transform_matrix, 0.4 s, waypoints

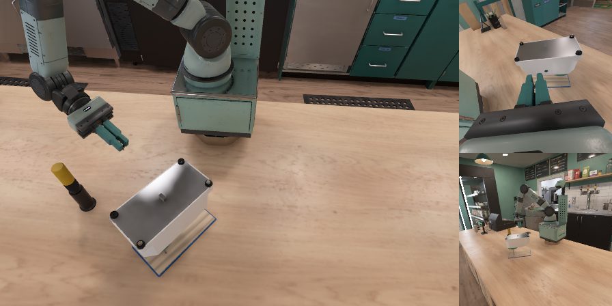R 307 -206 240, 44 79 -42, 87 -49 -1, 8. Camera 726 97 756, -62 -5 -78, -8 100 1
matrix: 0.212 0.871 0.442 0.307 0.366 -0.491 0.791 -0.206 0.906 -0.006 -0.423 0.240; gripper: 0.008

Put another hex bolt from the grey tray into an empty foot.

matrix: 0.074 0.962 0.264 0.318 0.248 -0.275 0.929 -0.109 0.966 -0.003 -0.259 0.251; gripper: 0.000
